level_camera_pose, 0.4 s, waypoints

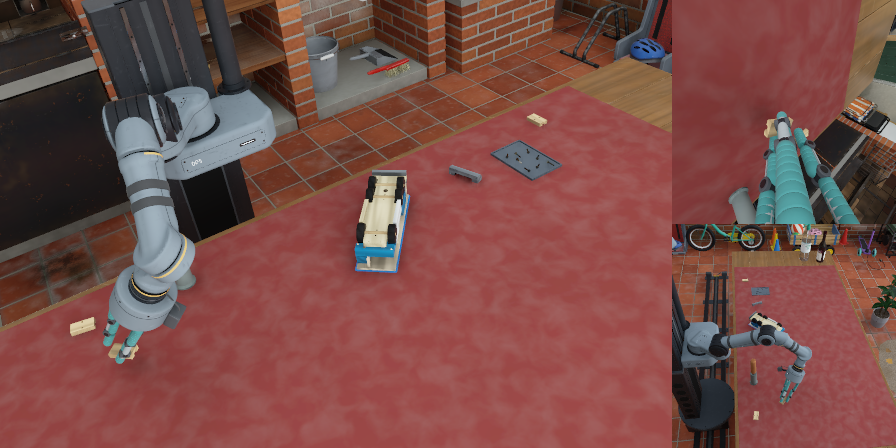R -509 842 745, -56 82 12, -59 -29 -75, 31. Base. Camera 906, -8 63 77, 99 13 0
R373711436444582512441471425031 B500500500

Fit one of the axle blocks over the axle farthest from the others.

R373711436444582512441471425022 B500549500
